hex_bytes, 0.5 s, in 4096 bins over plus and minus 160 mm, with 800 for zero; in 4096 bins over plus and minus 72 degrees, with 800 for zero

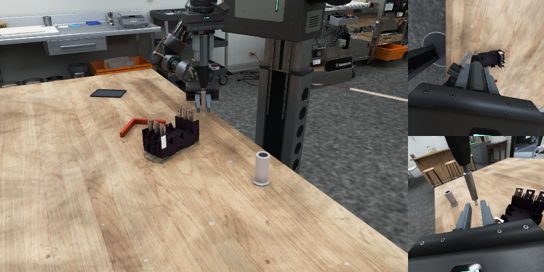R -4 397 1002, 4 24 -97, -100 0 -4, 22. L -3 226 976, 0 100 0, -91 0 -42, 29. Base. Camera 540, 0 44 90, 100 1 0

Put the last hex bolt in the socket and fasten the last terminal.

87C9496C988E6FD7AAFFF800800800800800800FFF800800800
